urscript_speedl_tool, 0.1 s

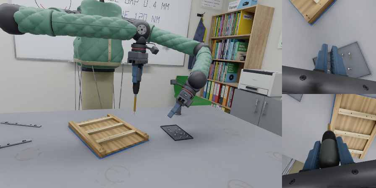R -10 117 774, 0 100 0, -44 -1 -90, 31. L 158 272 766, -56 80 -22, 19 39 90, 8. Camera 362, 2 23 97, 100 -7 0

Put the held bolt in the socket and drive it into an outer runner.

speedl(in_tool([-0.201, 0.022, 0.028, 0.00, 0.00, 0.00]), a=5) # right
rq_move(254) # right
speedl(in_tool([-0.065, 0.036, 0.007, -0.75, -0.65, 1.15]), a=5) # left
rq_move(234) # left
